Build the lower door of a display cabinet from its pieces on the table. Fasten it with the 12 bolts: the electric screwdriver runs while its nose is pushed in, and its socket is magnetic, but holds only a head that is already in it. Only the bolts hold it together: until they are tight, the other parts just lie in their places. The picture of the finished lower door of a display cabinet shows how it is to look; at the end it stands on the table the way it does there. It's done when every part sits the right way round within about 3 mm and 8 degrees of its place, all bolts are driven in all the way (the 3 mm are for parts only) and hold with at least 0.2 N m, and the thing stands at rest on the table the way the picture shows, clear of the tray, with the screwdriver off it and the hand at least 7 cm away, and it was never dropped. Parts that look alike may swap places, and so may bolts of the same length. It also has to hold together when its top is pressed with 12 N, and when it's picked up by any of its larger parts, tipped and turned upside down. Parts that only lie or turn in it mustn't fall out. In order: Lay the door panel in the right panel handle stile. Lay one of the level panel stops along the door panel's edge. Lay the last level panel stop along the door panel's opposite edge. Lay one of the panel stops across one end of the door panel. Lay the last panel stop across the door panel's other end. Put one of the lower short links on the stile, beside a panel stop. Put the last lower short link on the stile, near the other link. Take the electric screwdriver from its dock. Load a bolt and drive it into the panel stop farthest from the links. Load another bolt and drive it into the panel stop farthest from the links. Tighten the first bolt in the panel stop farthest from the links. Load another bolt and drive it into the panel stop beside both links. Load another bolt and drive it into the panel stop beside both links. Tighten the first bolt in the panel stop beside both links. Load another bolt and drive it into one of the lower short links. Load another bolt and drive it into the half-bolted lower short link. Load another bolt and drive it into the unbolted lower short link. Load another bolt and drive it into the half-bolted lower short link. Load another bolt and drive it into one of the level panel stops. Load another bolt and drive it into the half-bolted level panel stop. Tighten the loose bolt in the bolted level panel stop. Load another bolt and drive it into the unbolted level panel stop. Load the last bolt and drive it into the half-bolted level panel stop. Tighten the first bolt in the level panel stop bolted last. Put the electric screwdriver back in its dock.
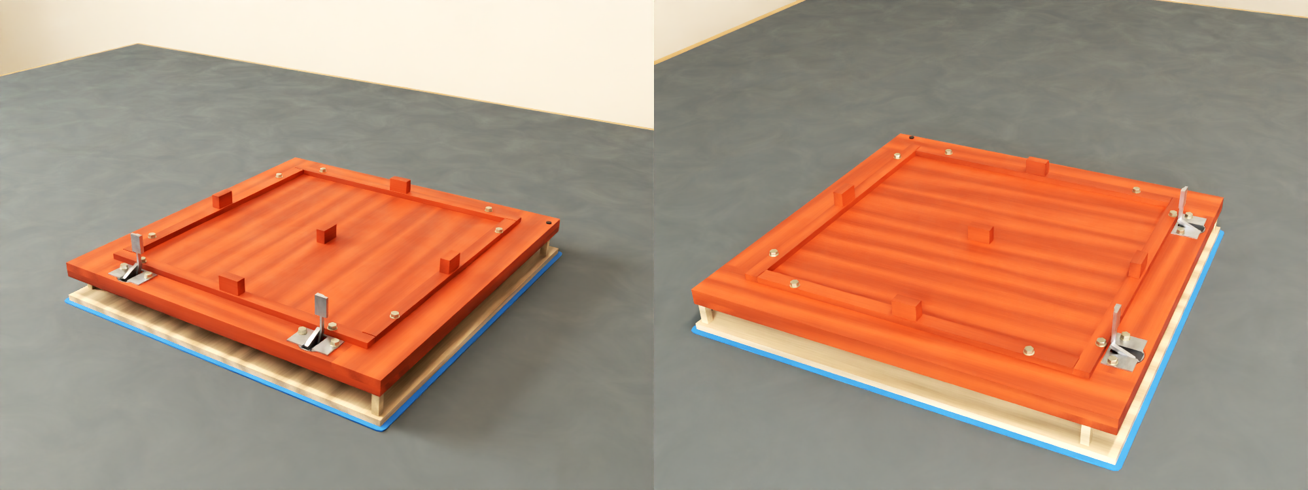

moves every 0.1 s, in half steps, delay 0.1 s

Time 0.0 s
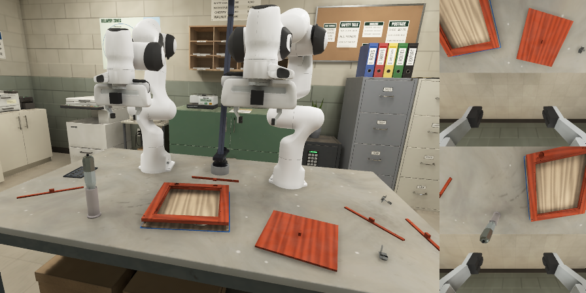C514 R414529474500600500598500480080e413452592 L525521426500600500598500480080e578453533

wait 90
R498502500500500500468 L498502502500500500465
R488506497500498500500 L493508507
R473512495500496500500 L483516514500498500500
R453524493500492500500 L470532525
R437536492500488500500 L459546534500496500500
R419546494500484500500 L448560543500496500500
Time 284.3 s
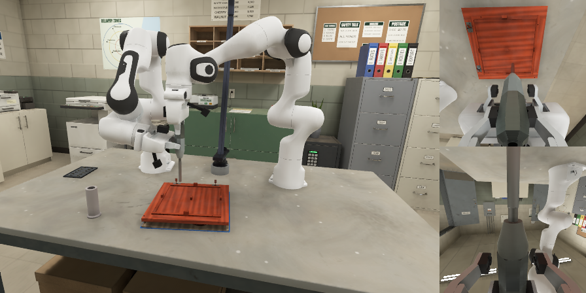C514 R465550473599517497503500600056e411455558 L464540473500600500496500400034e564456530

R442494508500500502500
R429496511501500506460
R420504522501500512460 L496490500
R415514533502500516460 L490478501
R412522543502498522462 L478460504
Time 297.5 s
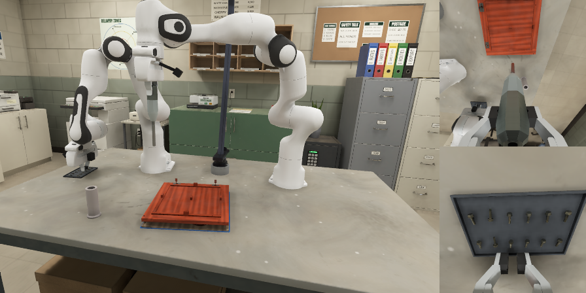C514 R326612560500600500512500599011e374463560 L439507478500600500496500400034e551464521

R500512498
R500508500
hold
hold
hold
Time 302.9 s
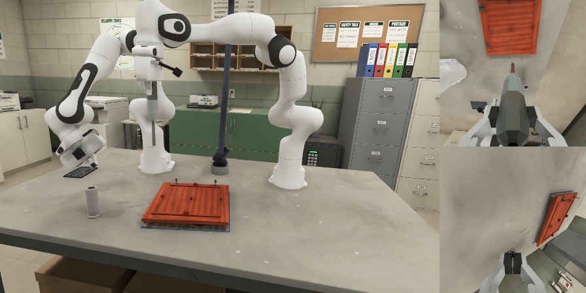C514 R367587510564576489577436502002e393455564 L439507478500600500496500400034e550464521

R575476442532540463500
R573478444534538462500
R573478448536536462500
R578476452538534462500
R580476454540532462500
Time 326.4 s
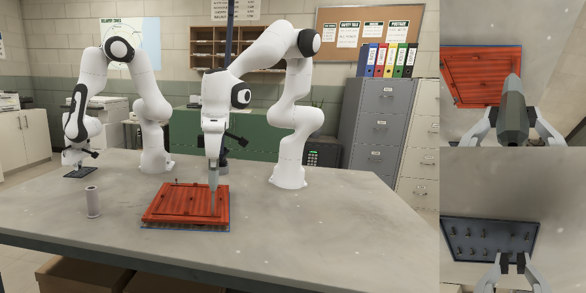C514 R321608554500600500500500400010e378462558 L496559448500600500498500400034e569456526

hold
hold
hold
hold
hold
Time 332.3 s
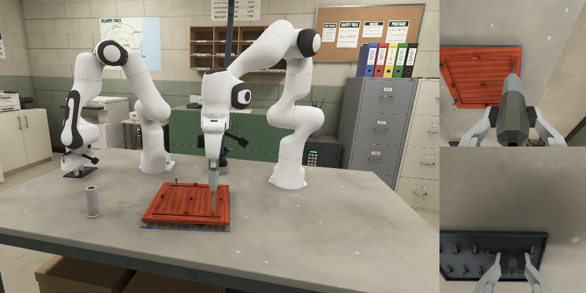C514 R320615554500600500493500400010e371467554 L496559448499600500498500400034e569456526

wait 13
R500496500
R500494500
R500486500
R500480500
R498474498
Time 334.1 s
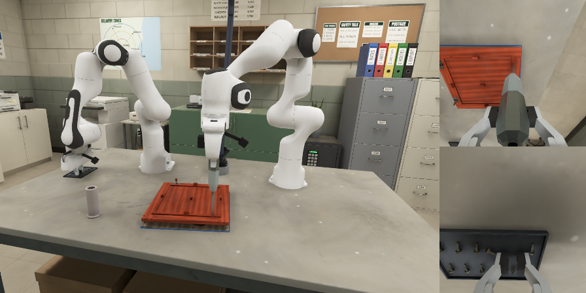C514 R321614554500600500494500400010e372466554 L496559448500600500498500400034e569456526

R502474500
R502478500
R500486500
R500494500
hold
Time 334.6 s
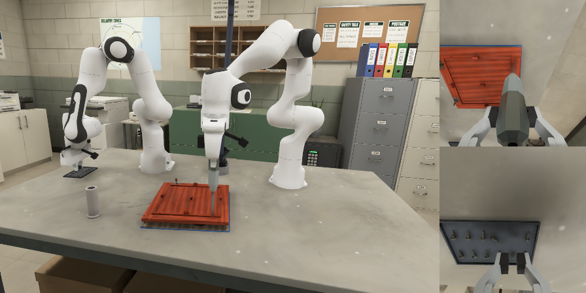C514 R320608554500600500493500400010e378462557 L496559448500600500498500400034e569456526

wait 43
R500500500500500500503
R500502502500496500500
R501504506500490500500
R499508512500480500500
R498510518500474500500
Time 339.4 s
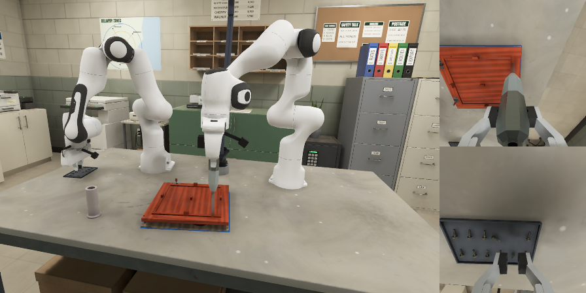C514 R320608555500600500497500400013e378462557 L496559448500600500498500400034e569456526

R498514522500470500500
R498514522500468500500
R500518518500474500500
R499518512500482500500
R501518506500490500500
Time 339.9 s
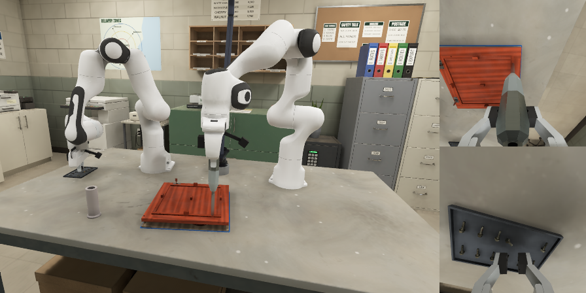C514 R320612560500600500523500403013e372464559 L496559448499600500498500400034e569456526

R500514502
R500510500
hold
hold
R500500500
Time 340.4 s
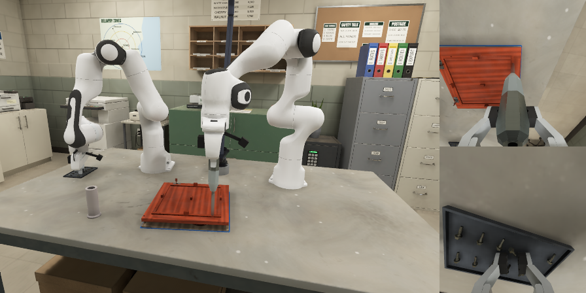C514 R320615560500600500527500404013e368466559 L496559448500600500498500400034e569456526

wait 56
R500500500500500500487
L500500502
R500498500 L500492502
R500494500 L498480502
R502486498 L494464503
R503476490500502496500 L484446506
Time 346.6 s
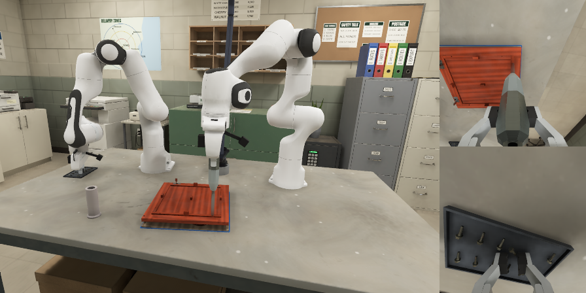C514 R320615560500600500527500404006e369466560 L496558448499600500498500400034e570456527

R510468477499502492500 L475440513
R520460460497504486500 L460432520
R532456442496506478500 L448428527
R545456427495508472500 L439428532
R554456418497510468500 L435430535
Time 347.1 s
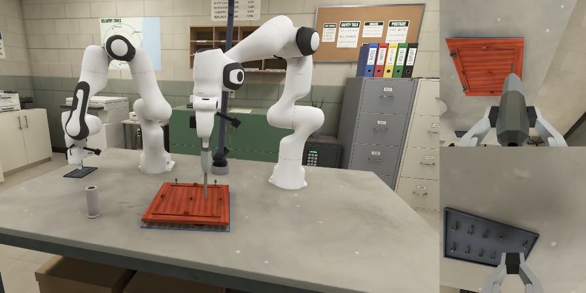C514 R324606552510600498524496403000e380460562 L488542452499600500498500400034e570454531

R560458416497510466500 L431434537
R564460415495508466500 L429436537
R568464417495508466500 L428438539
R572468418497508466500 L426442540
R576470420496508464500 L424444540
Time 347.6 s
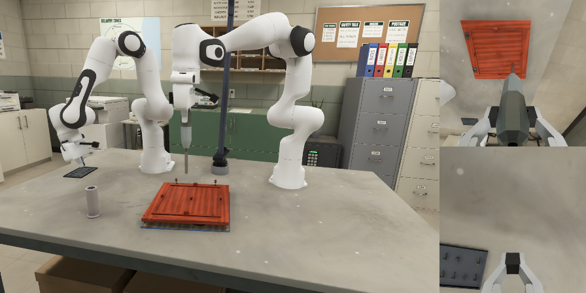C514 R341596531537593493513487402000e388456566 L469525462500600500498500400034e567455531

R579470424496508464500 L422448542
R581472428496508464500 L422450542
R583472429498508464500 L424454542
R588472433498508464500 L431460537e461524470
R588472435498508464500 L443470530
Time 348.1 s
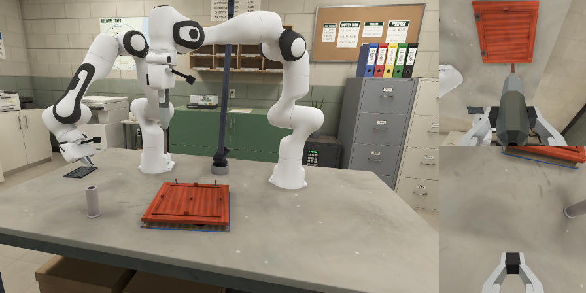C514 R362588511562577488501484401000e391456563 L449512473500600500498500400034e557460525

R590474437498508464500 L460480520
R592474439498506464500 L473488513
R595474442498506464500 L487492507
R595472446500506464500
R598472450501506466500
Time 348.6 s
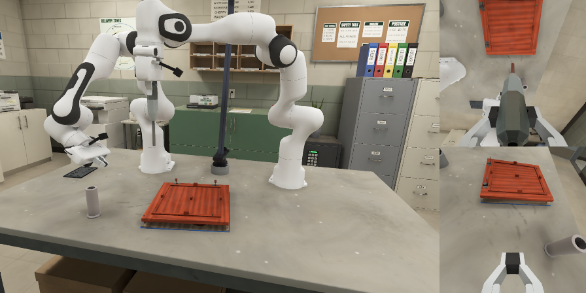C514 R386581495582555484490486401000e393457558 L439507478500600500498500400034e551464521

R598472454501506466500
R600470458500504464500
R601468462500504464500
R601468468502504464500
R600466474503504466500
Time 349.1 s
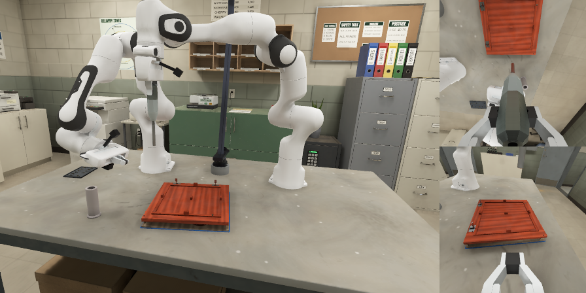C514 R412573484594527482483492402000e395459552 L439507478499600500498500400034e551464521

R594464479501502468500
R587464483501502472500
R569468487500502480500
R549472491501502488500
R527480493499502494500
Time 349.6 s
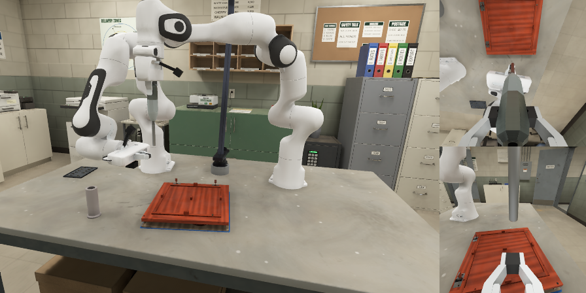C514 R436564479598503481481499402000e399459549 L439507478500600500498500400034e551464521

R514490497
R506496497
hold
R500500500
hold
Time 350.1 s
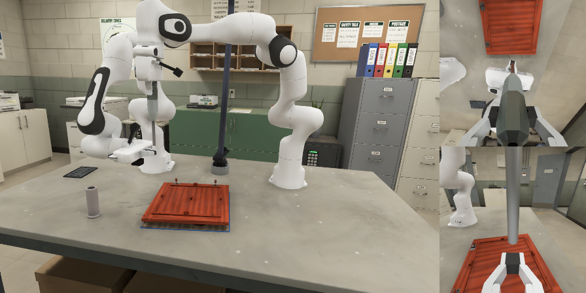C514 R440561478598500480480500402000e401459550 L439507478499600500498500400034e551464521

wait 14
R500500500500500500514
R490502501500500502510
R478504500501500506500
R454506503503500512500
R434510505504500518500
R415516511502500524500
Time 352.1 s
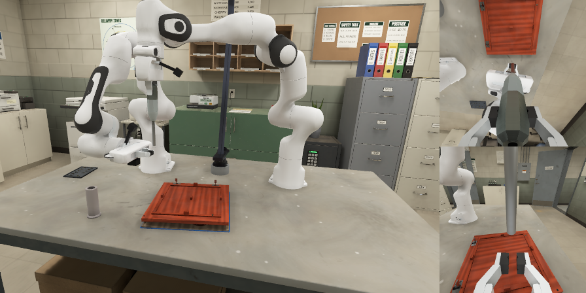C514 R435562478598505480480500402010e400458551 L439507478499600500498500400034e551464521

R403520516503500528500
R396522520505498530500
R396526526505498532500
R398528530505500532500
R401528534503500532500
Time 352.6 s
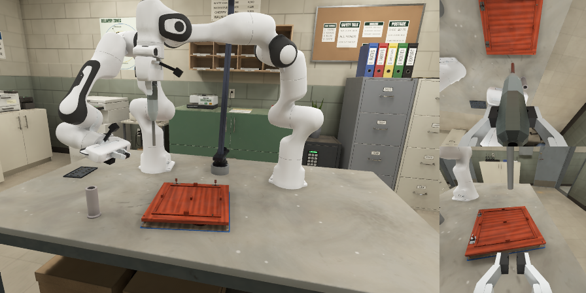C514 R410567483594529481481498402010e396457557 L439507478499600500498500400034e551464521

R401530538505498532500
R404530542505498532500
R404530544505498532500
R406530548505498532500
R408532549505498532500
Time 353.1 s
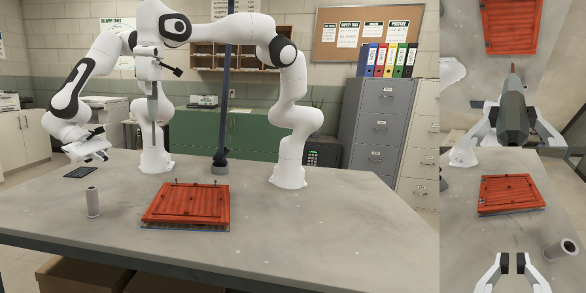C514 R384575493582554483482497402010e393456561 L439507478499600500498500400034e551464521

R409532551505498532500
R409532553505498532500
R411534555505498532500
R413536557505498532500
R416536561505498532500
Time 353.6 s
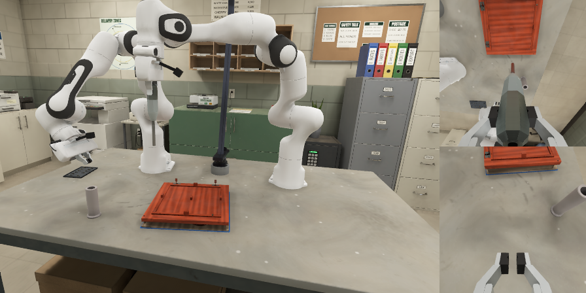C514 R359583507564575487484496401010e391456563 L439507478499600500498500400034e551464521

R416536563507498531500
R416536565507500531500
R420538566507500531500
R422538568505498534500
R425538570505498534500
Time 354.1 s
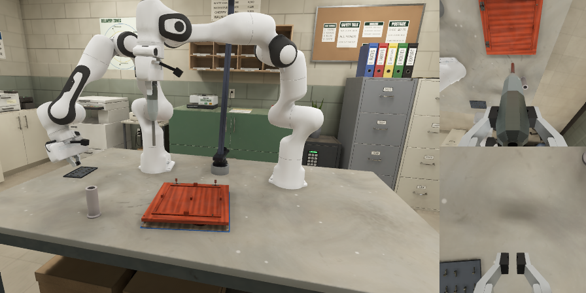C514 R337593524542590491486497401010e386457563 L439507478499600500498500400034e551464521

R427538574507498531500
R431538577507498531500
R436538579507498531500
R443536574507498529500
R454534567507498525500
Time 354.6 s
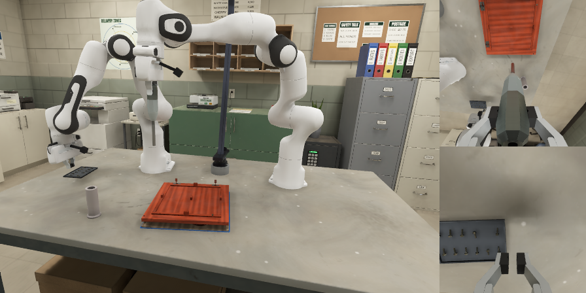C514 R318602543515599496489498401010e380460560 L439507478499600500498500400034e551464521

R469526551504500520500
R479516536503500514500
R490508517
R497504506
R500502500500500502500
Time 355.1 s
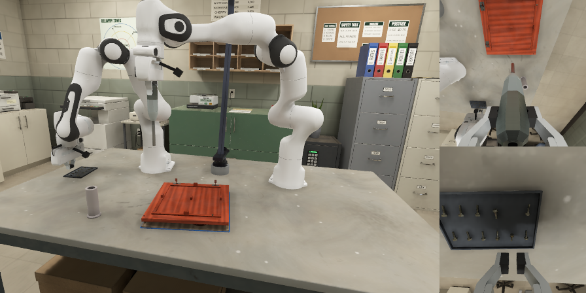C514 R310608555501600500490500400010e373464558 L439507478499600500498500400034e551464521

hold
R500500500
hold
hold
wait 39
R500502500500502500500
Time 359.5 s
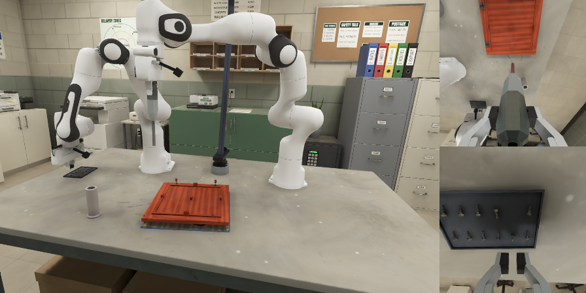C514 R310608555500600500490500400010e373464558 L439507478499600500498500400034e551464521

R500508500
R502518500500504500500
R502526500500506500500
R500528502
R500524502500502500500
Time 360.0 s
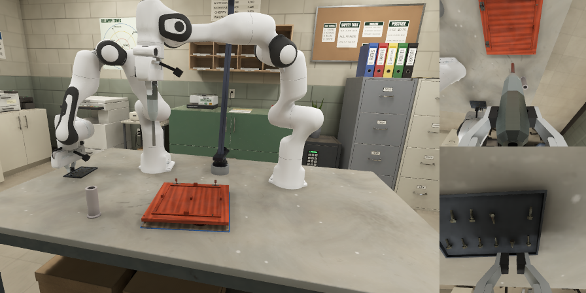C514 R310612555500600500486500401010e370466556 L439507478499600500498500400034e551464521

R500516500
R498508498
R498504500
hold
hold
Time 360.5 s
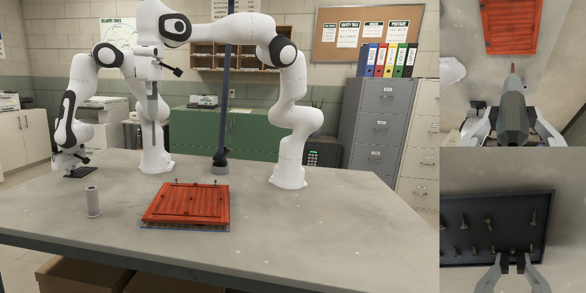C514 R310615555500600500486500401010e367469555 L439507478499600500498500400034e551464521

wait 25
R500500500500500500490
hold
hold
hold
hold
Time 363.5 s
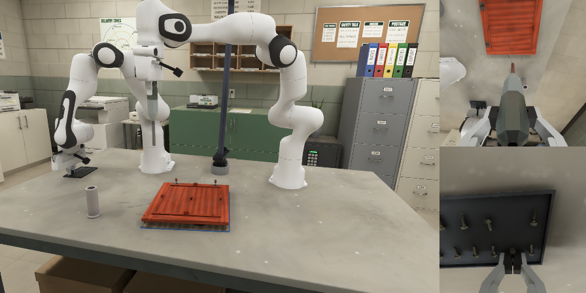C514 R310615555500600500486500401002e367469555 L439507478499600500498500400034e551464521

R500496500
R500492500
R506482497500500498500
R514474495500500496500
R524462483499500490500
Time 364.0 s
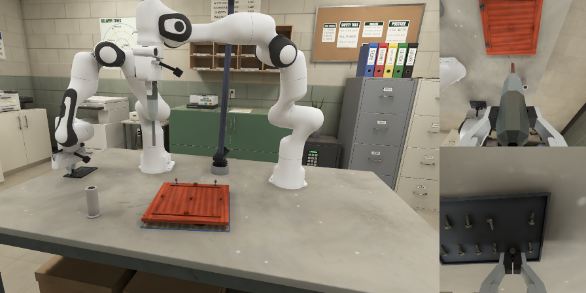C514 R311613555501600500486500401002e369468556 L439507478500600500498500400034e551464521

R546458473498502482500
R562454460496502476500
R580454452493500471500
R587456445493500467500
R589458443493500467500
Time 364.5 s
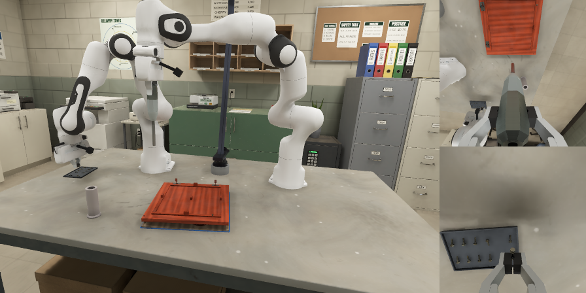C514 R326601545519598496485499401002e382459562 L439507478500600500498500400034e551464521

R591462441493500467500
R593466441492500465500
R595470440494500464500
R593470441494502464500
R593472441493502467500
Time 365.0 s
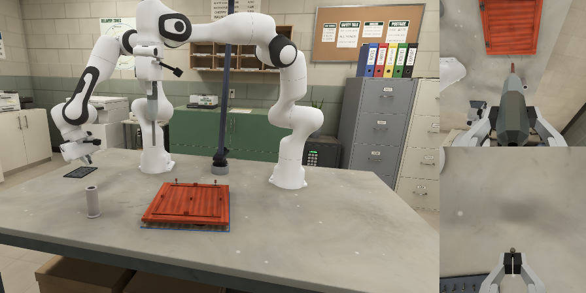C514 R350592530547588491484499401002e391454570 L439507478500600500498500400034e551464521

R593472441493500467500
R593472441492500465500
R591472441492502465500
R593472441492502465500
R593474441493502467500
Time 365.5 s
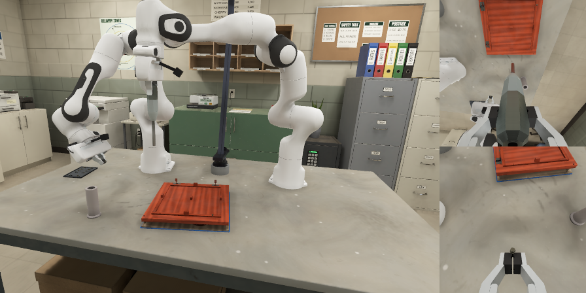C514 R375585515571569486482499402002e394454569 L439507478500600500498500400034e551464521

R593474441493502467500
R593474443492502465500
R593472443492500465500
R593472441493500467500
R593470443493502467500
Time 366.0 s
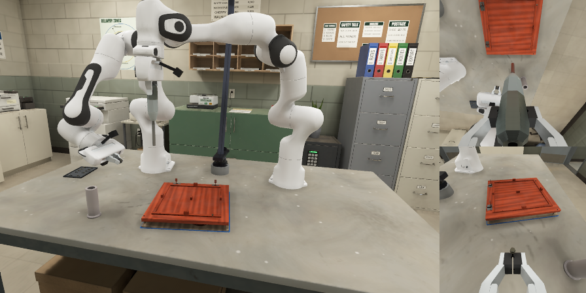C514 R400578500588545483482499402002e396455562 L439507478499600500498500400034e551464521

R591468445495502466500
R591466445495502466500
R591466445492502465500
R587464447493502467500
R582462454495502470500
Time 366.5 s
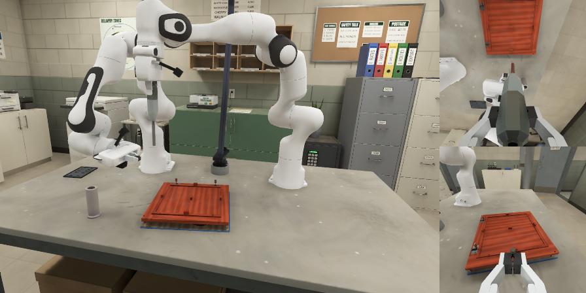C514 R424569485597516481481500402002e398458553 L439507478499600500498500400034e551464521

R569462463496502476500
R554468475496502484500
R536476482497502490500
R521484490
R510492497
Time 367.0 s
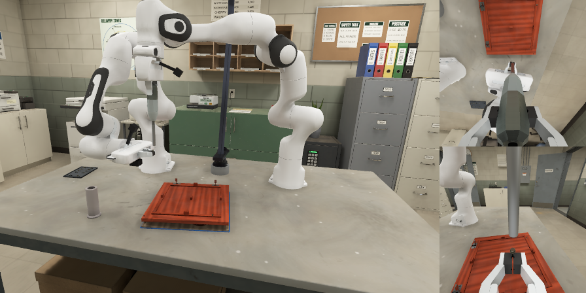C514 R439561478598500480480500402002e401459550 L439507478499600500498500400034e551464521

hold
R500500500
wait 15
R500500500500500500509
R500494500
R502486500
R502484500
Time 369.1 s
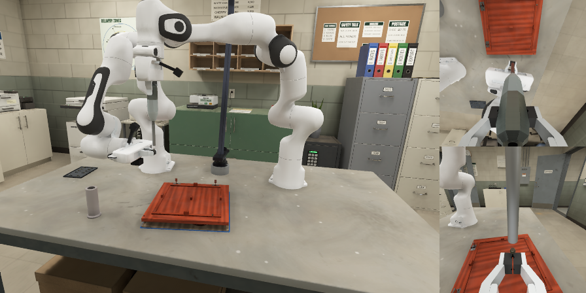C514 R439560478598500480480500402002e401458551 L439507478499600500498500400034e551464521

R500486500500500500509
R500490500
R500492500
R500494500
R500494500
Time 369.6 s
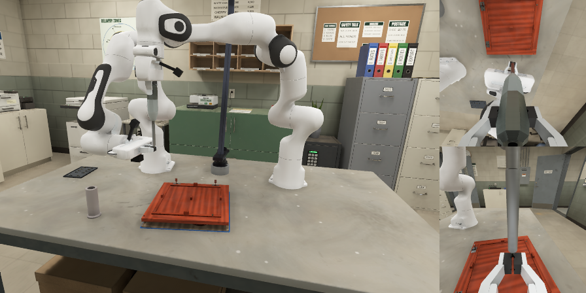C514 R440557478598500480480500402003e402457554 L439507478499600500498500400034e551464521

R500494498
R500494498500500500509
hold
hold
hold
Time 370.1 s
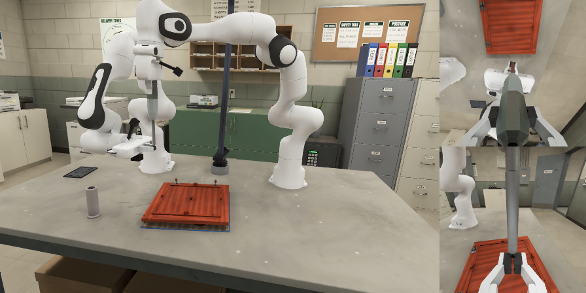C514 R440556478598500480480500402003e402457554 L439506478499600500498500400034e551464521

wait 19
L500502500500506500500
L500502500500530500500
L500502500500556500500
L500504500500572500500
L500504500500562500500
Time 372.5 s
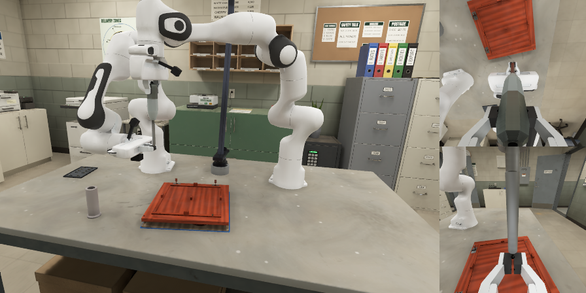C514 R440556478598500480480500402003e402457554 L439506478499600500470500405034e551464520

L500502500500502500500
L500502500500438500500
L500502500500400500500
L500502500500392500500
L500502498500402500500
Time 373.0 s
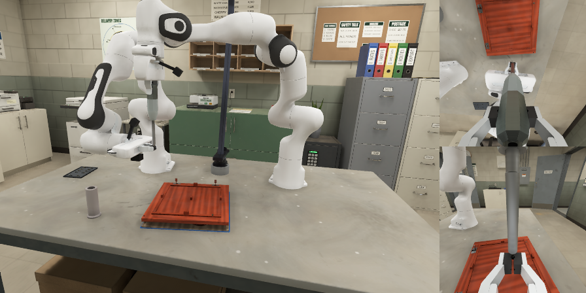C514 R440556478598500480480500402003e402457554 L439506478499600500503500400034e551464521

L500502498500428500500
L500500500500490498500
L500500500500546500500
L500500500500566500500
L500500500500560500500
